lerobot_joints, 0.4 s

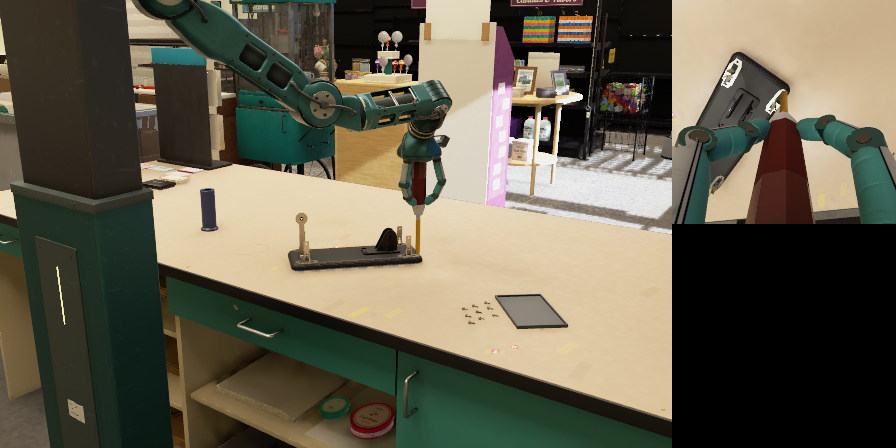R joints 30 47 49 40 -89 100, 590 -215 158, 1 0 -100, -62 -78 -1, 24, tips 0 -22 151, 18 11 151, -16 9 151. Torso joints 728. Base. Camera -717 -969 543, 76 58 -28, 60 -80 -1
{"j1.pos": 30.2, "j2.pos": 46.9, "j3.pos": 49.2, "j4.pos": 39.7, "j5.pos": -88.8, "j6.pos": 100.0, "grip.pos": 16, "thumb_x.pos": 0.0, "thumb_y.pos": -21.8, "thumb_z.pos": 151.3, "index_x.pos": 18.3, "index_y.pos": 10.6, "index_z.pos": 151.0, "middle_x.pos": -15.7, "middle_y.pos": 9.1, "middle_z.pos": 151.2, "t1.pos": 727.8, "forward.pos": 0.0, "left.pos": 0.0, "turn_left.pos": 0.0}

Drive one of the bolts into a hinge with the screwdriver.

{"j1.pos": 29.8, "j2.pos": 46.7, "j3.pos": 48.8, "j4.pos": 39.6, "j5.pos": -88.1, "j6.pos": 99.9, "grip.pos": 6, "thumb_x.pos": -2.0, "thumb_y.pos": 4.2, "thumb_z.pos": 136.3, "index_x.pos": -0.7, "index_y.pos": -8.4, "index_z.pos": 137.1, "middle_x.pos": 5.3, "middle_y.pos": -13.0, "middle_z.pos": 134.2, "t1.pos": 727.5, "forward.pos": 0.0, "left.pos": 0.0, "turn_left.pos": 0.0}
